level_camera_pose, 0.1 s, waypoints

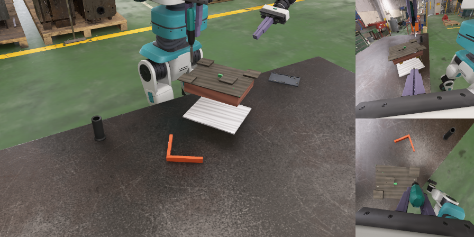R 58 441 1155, 0 100 0, -84 0 54, 27. L 362 546 1386, -64 51 -58, -67 0 74, 2. Base. Camera 802, 0 59 81, 100 0 0
R515610539500600500416500554027 L590636596436551442433500574002 B500500500

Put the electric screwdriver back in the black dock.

R515610539500600500416500554000 L610633622464588468434500575000
